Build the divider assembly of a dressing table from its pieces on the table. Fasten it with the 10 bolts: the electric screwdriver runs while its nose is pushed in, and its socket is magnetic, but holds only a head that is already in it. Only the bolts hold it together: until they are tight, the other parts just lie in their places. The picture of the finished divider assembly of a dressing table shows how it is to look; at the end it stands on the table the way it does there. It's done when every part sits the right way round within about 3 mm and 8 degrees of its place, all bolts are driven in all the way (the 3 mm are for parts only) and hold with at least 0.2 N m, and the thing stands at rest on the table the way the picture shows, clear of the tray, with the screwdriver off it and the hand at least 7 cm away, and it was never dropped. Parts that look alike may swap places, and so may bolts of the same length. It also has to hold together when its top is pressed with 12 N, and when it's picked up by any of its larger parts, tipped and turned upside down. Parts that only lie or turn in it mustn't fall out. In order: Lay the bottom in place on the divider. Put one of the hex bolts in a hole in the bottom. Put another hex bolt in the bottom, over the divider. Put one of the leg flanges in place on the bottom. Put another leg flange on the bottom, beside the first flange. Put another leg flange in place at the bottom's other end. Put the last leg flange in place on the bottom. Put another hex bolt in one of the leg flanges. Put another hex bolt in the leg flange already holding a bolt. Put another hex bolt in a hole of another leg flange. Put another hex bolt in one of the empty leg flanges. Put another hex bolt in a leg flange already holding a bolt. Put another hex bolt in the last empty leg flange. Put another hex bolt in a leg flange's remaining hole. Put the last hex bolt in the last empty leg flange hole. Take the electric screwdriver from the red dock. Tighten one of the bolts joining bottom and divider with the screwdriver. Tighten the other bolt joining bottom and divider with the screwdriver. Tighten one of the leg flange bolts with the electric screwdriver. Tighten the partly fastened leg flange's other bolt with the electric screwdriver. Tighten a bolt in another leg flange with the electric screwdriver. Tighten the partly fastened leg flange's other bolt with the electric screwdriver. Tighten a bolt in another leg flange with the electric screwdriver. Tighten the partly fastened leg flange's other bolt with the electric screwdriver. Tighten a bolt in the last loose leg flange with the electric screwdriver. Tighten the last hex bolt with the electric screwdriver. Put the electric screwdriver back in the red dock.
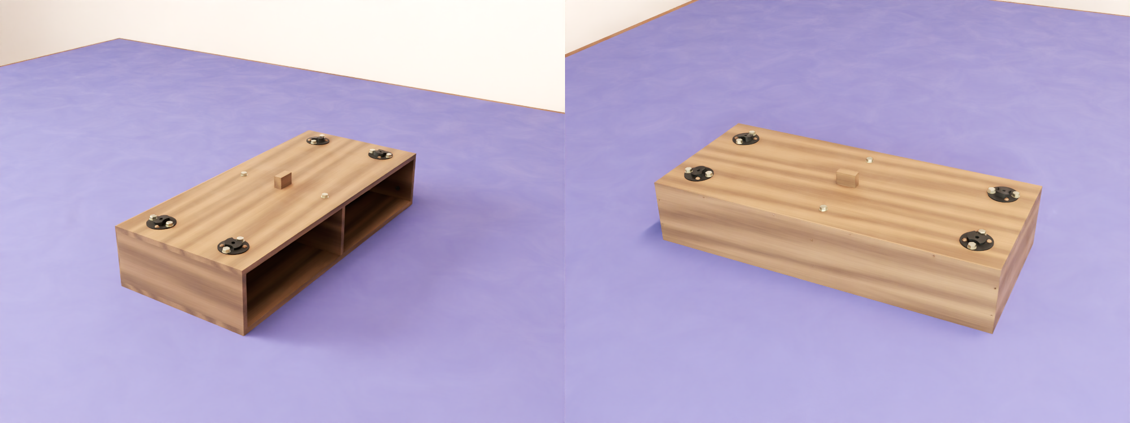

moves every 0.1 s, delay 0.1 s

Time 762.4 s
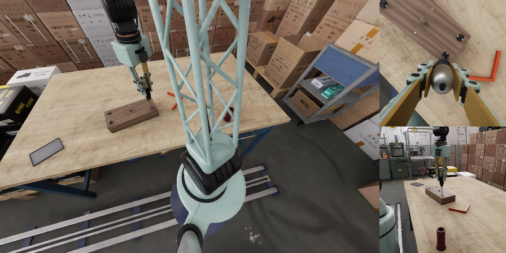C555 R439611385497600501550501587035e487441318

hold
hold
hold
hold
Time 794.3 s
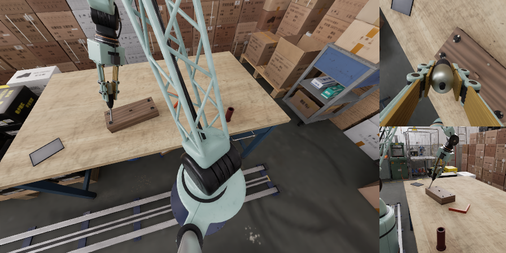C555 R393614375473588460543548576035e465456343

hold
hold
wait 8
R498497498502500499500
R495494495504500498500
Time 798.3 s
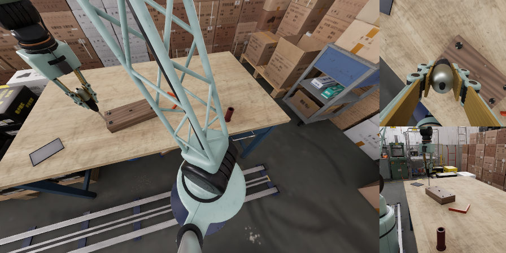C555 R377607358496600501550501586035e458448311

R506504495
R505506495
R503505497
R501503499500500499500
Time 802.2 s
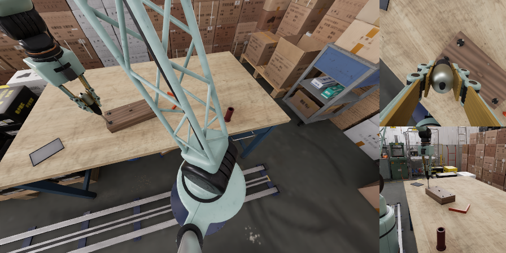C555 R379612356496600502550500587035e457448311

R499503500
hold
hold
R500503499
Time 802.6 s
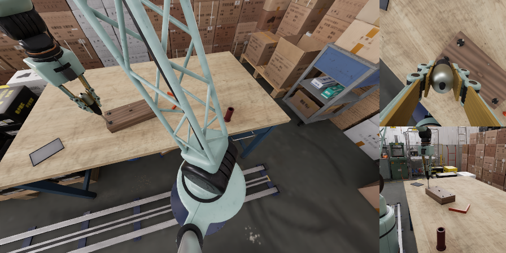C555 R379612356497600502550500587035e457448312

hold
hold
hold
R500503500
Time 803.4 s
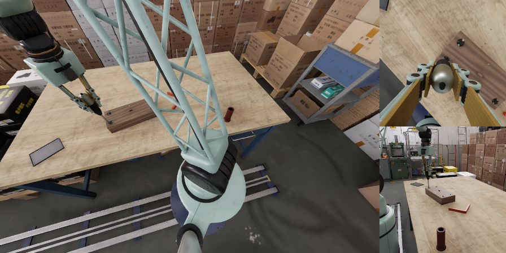C555 R379612356496600502550500587035e457448312

hold
hold
R500503500
hold
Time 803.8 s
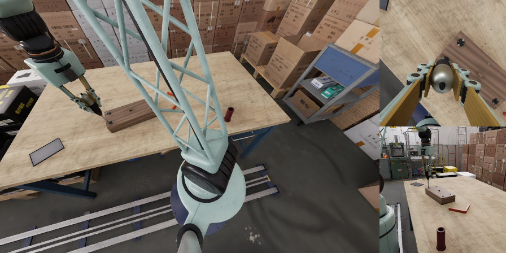C555 R379612356496600502550500587035e457448312

hold
hold
hold
R499503500
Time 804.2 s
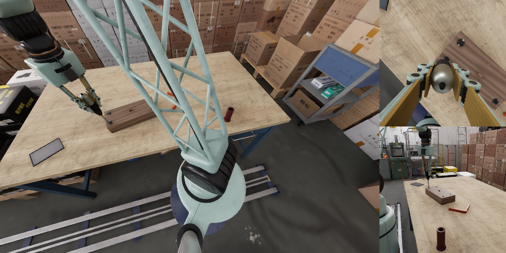C555 R379613356496600502550500587035e456448312

hold
hold
R500503499
hold
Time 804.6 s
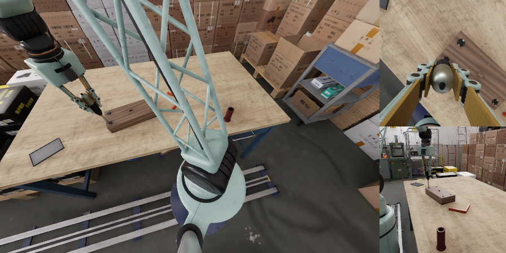C555 R379613356497600502550500587035e456449312

hold
hold
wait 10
R499502499
R498500497500500500500
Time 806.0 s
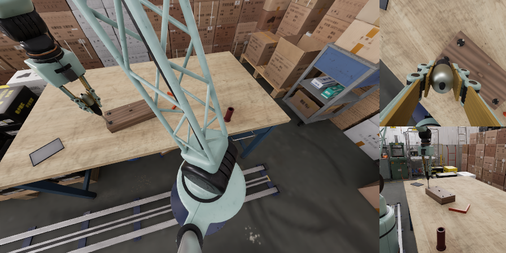C555 R379613356497600502550500587035e456448312

R497499495501500499500
R496500493502500499500
R495501492502500499500
R495501491502500499500
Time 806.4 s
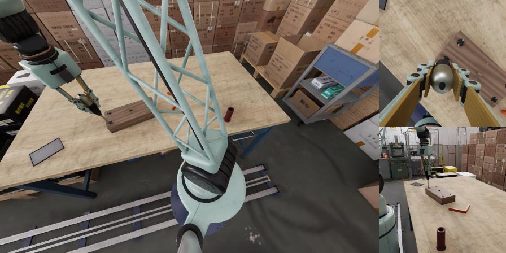C555 R378612354499600506550495586035e455448310

R494502490503500498500
R493503489504500498500
R493504489504500498500
R493504489503500498500
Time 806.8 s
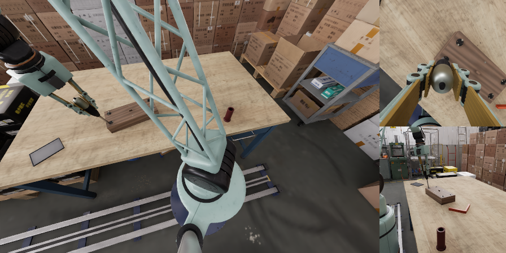C555 R375612351505599516550484585035e451449305

R493505489503500498500
R493505489504500498500
R494505489504500498500
R495505490503500499500
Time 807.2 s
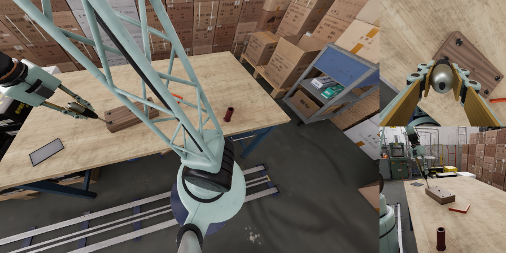C555 R373613346512596526549471582035e444452300

R495505490503500499500
R494505490503500498500
R494505491503500498500
R495504492503500498500
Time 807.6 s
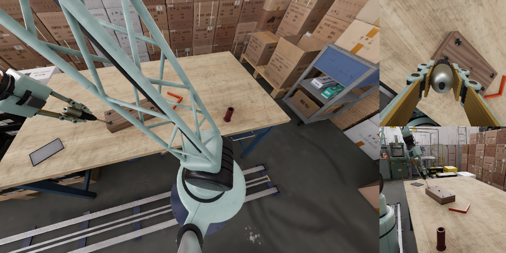C555 R370615342517592536548460578035e437454295

R497504494503500499500
R498503496503500499500
R498502498502500499500
R499501499501500499500
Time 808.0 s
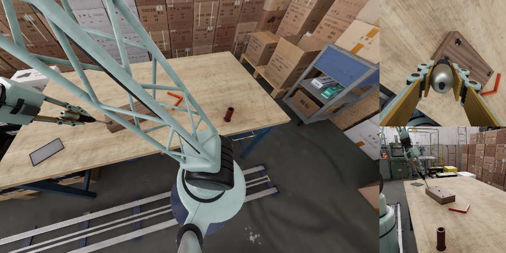C555 R369616339520589541546454576035e432457292

R500500500501500499500
R501498500
R500496500
R500494501
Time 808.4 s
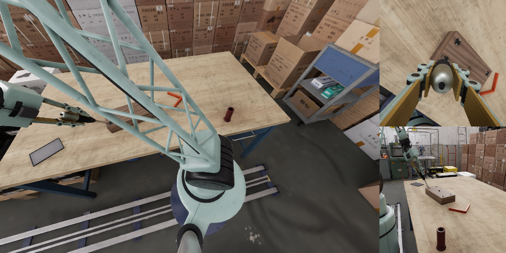C555 R369617339522588543546452575035e431458291

R500493500
R500493500
hold
R500498500
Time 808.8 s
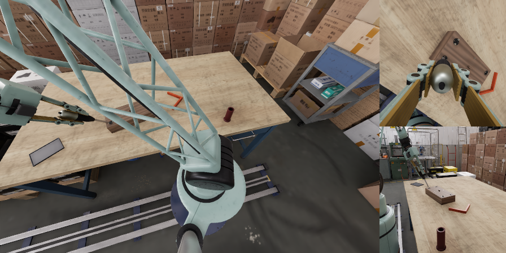C555 R369614339521588543546452575035e432457292

hold
hold
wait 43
R501496504499500501500
R501493509496500503500
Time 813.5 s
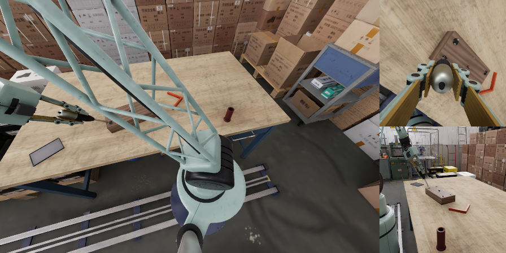C555 R369614339522588543546452575035e432457291

R502489518492499505500
R501487526489499507500
R501486533487499508500
R501489537486500509500
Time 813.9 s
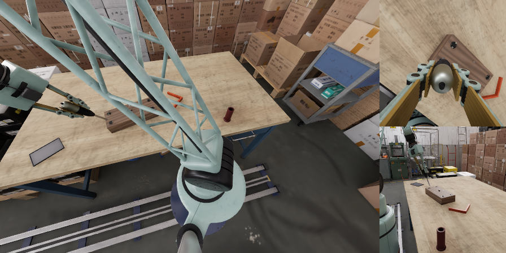C555 R369610348515594532548465581035e440453297

R502491540486500509500
R501494541487499509500
R500496538489499508500
R500499532492500506500
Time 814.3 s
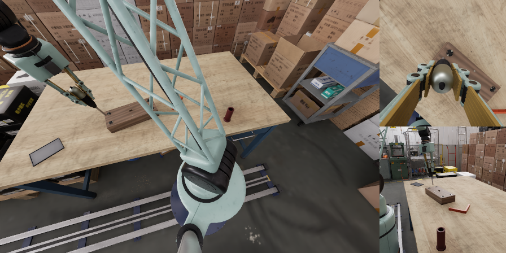C555 R370607365502599510550490586035e449451311

R500499523495500504500
R500500515497500503500
R500499508498500502500
hold
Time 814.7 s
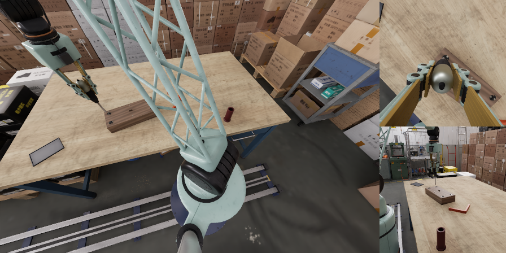C555 R370607374497600501550501586035e451453320

hold
R500498499501500500500
hold
hold
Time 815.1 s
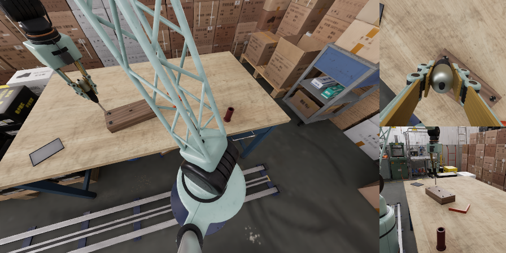C555 R370607374496600501550501586035e451453321

R500499501
hold
hold
hold
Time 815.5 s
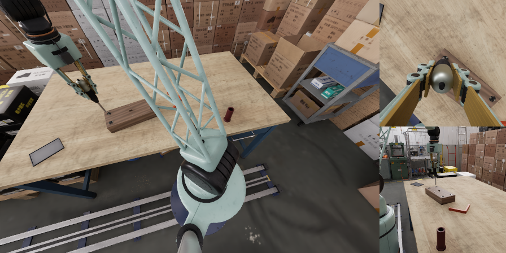C555 R370607374496600501550501586035e451453321

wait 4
R502500499
R506502497
R509504496
R508505496
R505505497
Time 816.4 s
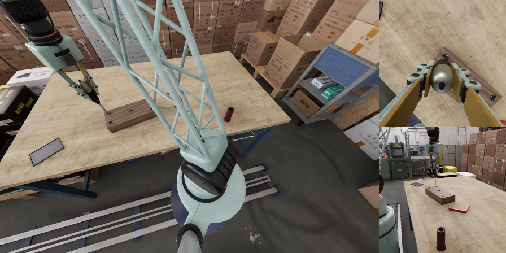C555 R372608373496600502550501587035e452452320

R502502499
hold
hold
hold
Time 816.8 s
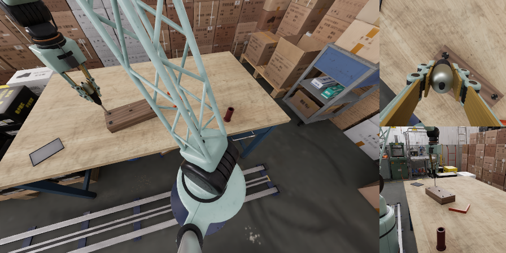C555 R373610372496600501550501586035e453452320

hold
R500499500
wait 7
R500500500
R500501500
R500502500
R501502501
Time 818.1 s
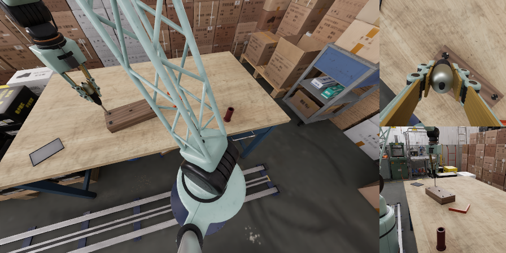C555 R373610372496600501550501587035e452452320

R500503501
R500503501
R500504500
R500505500
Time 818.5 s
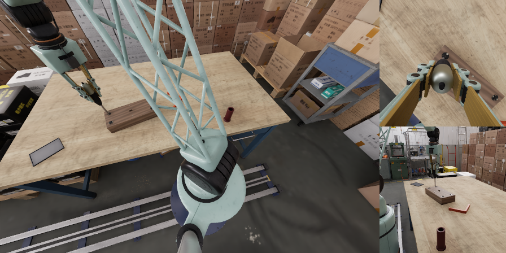C555 R373611373496600501550501587035e452452321

hold
R500503500
hold
hold
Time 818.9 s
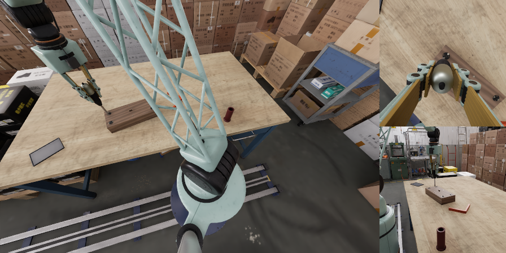C555 R373611373496600500550502587035e452453321

hold
hold
hold
hold
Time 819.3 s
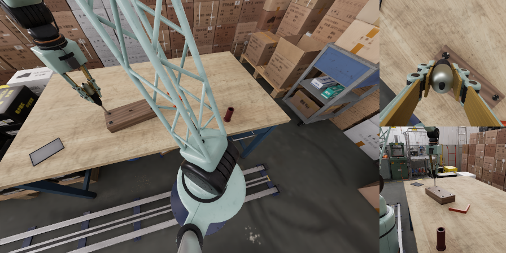C555 R373611372496600501550501587035e452453321

hold
R500503500
R500503500
R500503500
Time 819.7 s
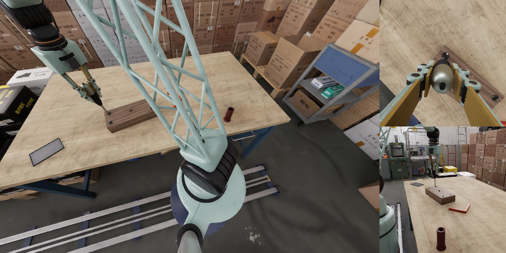C555 R373611373496600501550501587035e452452321

hold
hold
R500503500
hold
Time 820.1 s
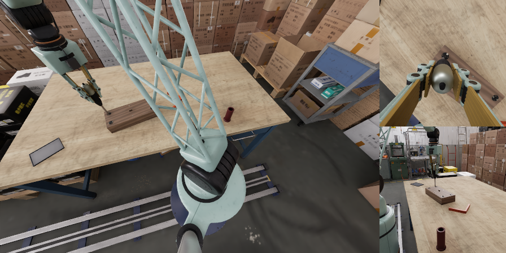C555 R373611373496600501550501587035e452453321

hold
R501503500
hold
R500503500
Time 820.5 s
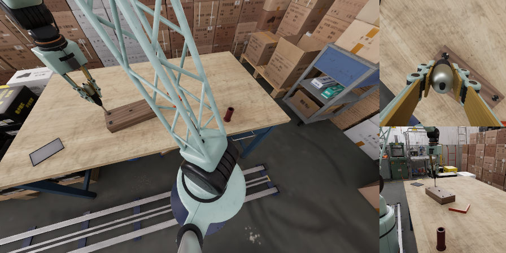C555 R373612373496600501550501587035e451453321

hold
hold
R501503499
hold
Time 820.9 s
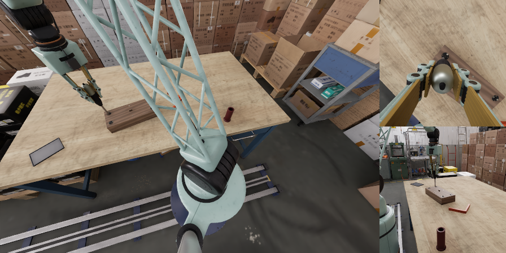C555 R373612373496600501550501587035e451453321

R500503500
hold
hold
hold
